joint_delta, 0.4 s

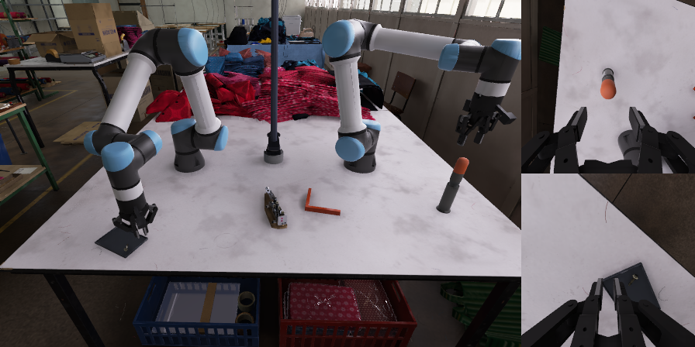R joints -13 20 107 124 94 130, 618 -427 82, -6 -5 -100, 60 -80 0, 15. L joints -54 -15 111 96 90 -39, 395 647 295, 0 0 -100, 26 -97 0, 60. Camera 1267 -17 686, -85 -3 -52, -3 100 -1

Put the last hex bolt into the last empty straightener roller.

R434544455466451641500 L500500500500500500500
